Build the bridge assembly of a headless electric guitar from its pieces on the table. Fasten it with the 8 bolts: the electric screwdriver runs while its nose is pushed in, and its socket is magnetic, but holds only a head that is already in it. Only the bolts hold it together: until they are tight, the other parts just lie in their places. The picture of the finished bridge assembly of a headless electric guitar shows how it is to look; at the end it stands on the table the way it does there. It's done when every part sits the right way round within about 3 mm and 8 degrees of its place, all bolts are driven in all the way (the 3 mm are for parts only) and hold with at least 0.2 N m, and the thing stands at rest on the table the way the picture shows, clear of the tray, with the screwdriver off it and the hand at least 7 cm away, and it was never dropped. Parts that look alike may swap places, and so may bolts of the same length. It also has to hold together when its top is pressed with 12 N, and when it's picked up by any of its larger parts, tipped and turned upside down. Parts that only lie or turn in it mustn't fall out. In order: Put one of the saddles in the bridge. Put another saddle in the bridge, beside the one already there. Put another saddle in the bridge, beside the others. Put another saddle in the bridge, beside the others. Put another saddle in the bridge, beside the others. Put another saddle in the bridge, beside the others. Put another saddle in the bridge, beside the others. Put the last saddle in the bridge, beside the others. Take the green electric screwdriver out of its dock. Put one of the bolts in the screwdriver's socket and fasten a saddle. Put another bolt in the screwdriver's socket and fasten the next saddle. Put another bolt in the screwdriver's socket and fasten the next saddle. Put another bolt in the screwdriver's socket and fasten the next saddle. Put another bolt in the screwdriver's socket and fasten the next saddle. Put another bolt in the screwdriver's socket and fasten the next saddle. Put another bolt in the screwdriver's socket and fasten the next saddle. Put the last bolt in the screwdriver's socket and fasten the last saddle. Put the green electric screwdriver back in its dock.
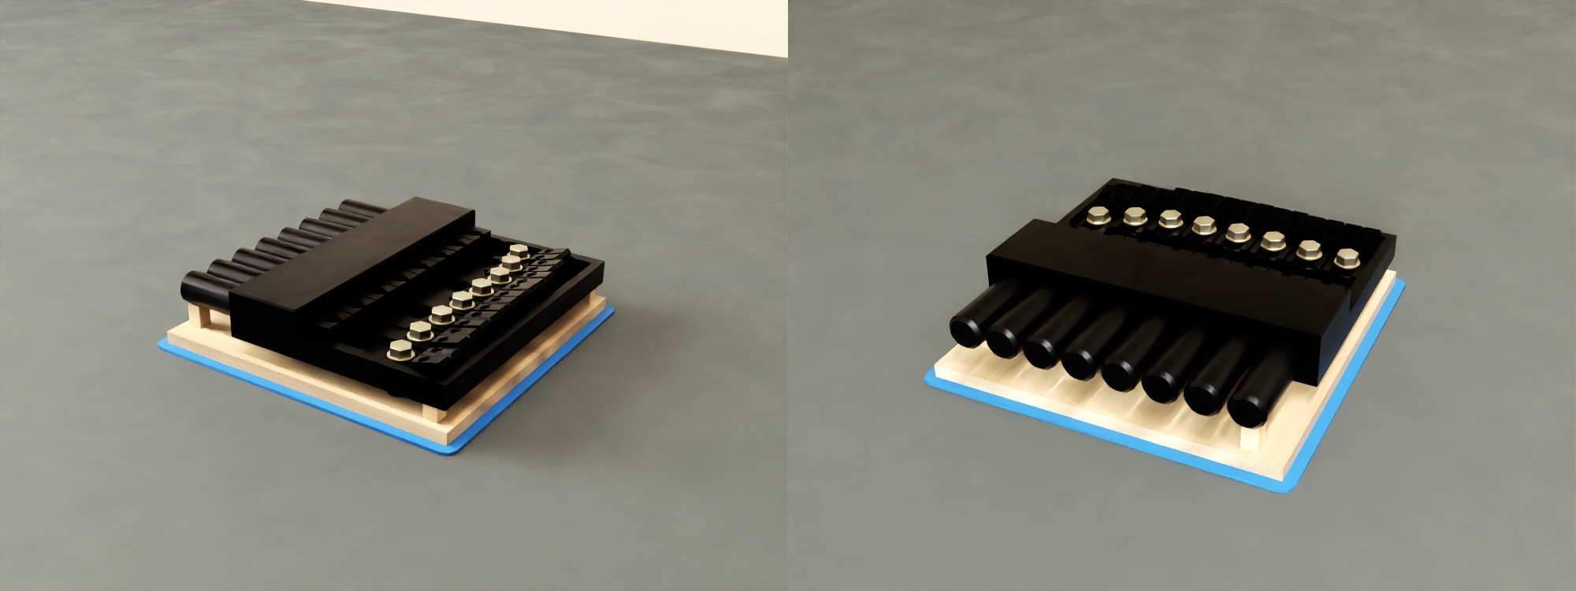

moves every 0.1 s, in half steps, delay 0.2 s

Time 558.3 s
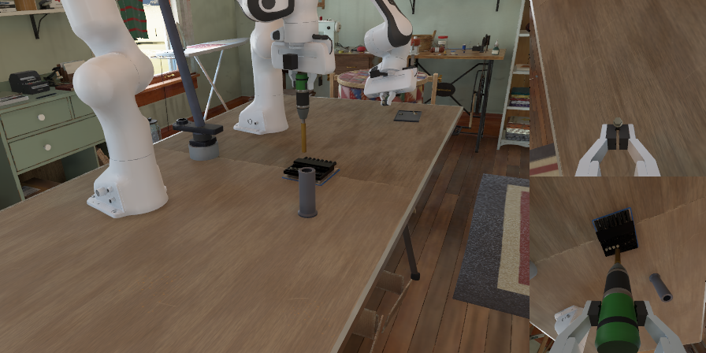C523 R525553535501600501565500424035e416457512 L601595622469575442433525569003e539466661

R558436554 L428494412478488530500
R563444562 L427494411477488532500
R563450569 L427496411479488534500
R564454576 L431496413479488534500
R565458577 L439496418479490531500
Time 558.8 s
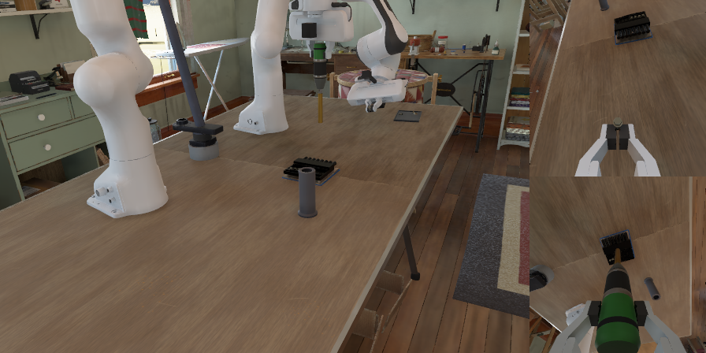C523 R540537550500600501565500424035e429458512 L582593599459552425419516556003e540467657

R568464578500500500500 L449494428480492533500
R572472573 L457494437482494532500
R575486569 L467496450486494523500
R572504564e585554528 L476496461490496515500e515512486
R557526552 L488498479
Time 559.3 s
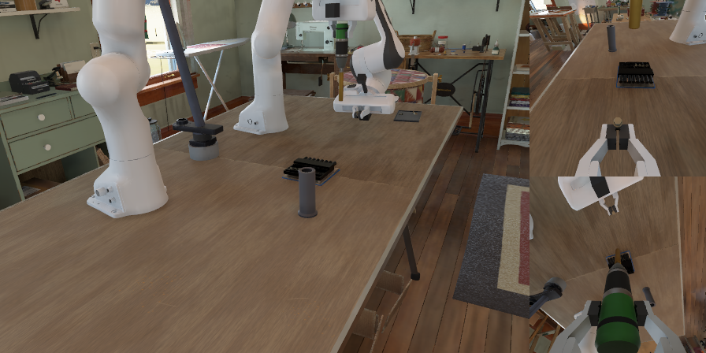C523 R559529570500600500565500424035e453468514 L569592580454528416412502548003e547471655

R540540535 L496500493
R519542516
R505536504
R499520498
hold
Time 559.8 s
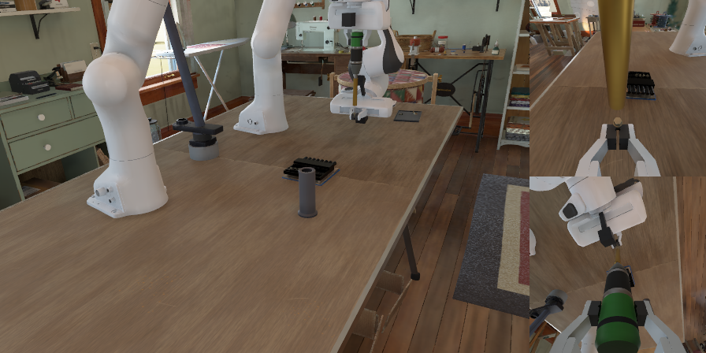C523 R568538578500600500565500424035e464476518 L567592578454525415412500548003e548472653

hold
R500496500
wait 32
R500500500
R499506503
R499508503
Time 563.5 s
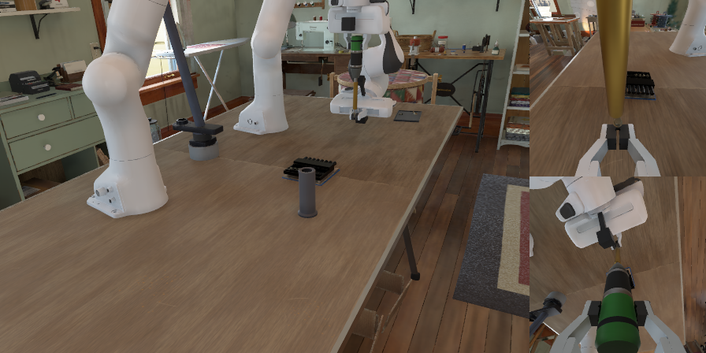C523 R567539577500600501565500424035e463476518 L567592578454525415412500548003e548472653

R499508503
R500506500
R500506500
R500504500
R500504500
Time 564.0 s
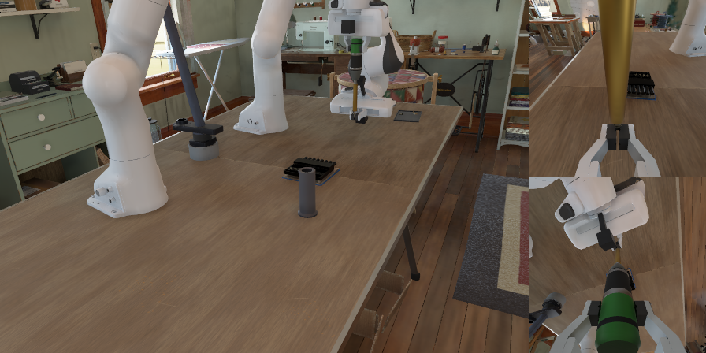C523 R567542578500600501565500424035e464476518 L567592578454525415412500548003e548472653

R500504500500508500500
R500502500500522500500
R500500500498534501500 L500498500498500501500
R500500500497536499500
R499500498500536500500
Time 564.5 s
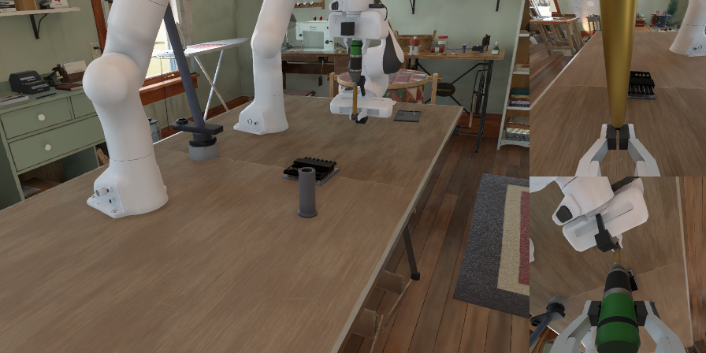C523 R567542578500600501553500415035e464476518 L567592578454524415412500548003e548472653

R499500498500536500500
R499500498500536500500
R500500500498536501500
R502500499500536500500
R500502500500536500500
